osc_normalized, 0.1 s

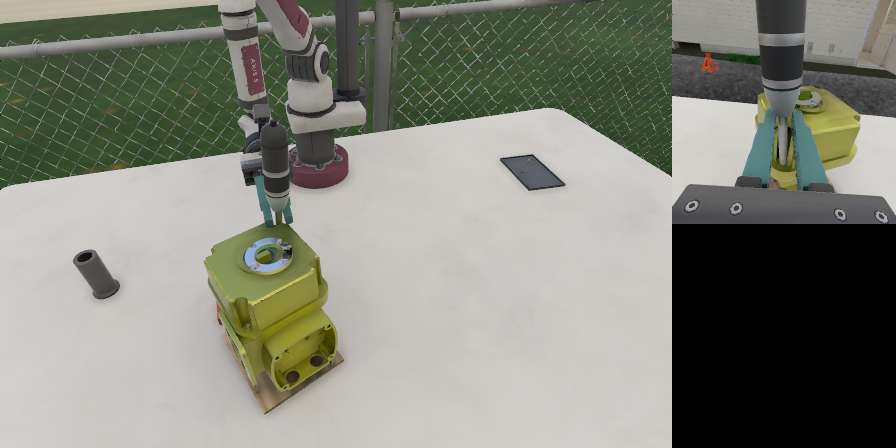R 425 -126 207, 99 3 -15, 3 -100 -1, 17. Camera 866 -125 561, -74 15 -65, 22 97 -4

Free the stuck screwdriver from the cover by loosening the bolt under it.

[0.000, 0.000, 0.000, 0.000, 0.000, 0.000, 1.00]
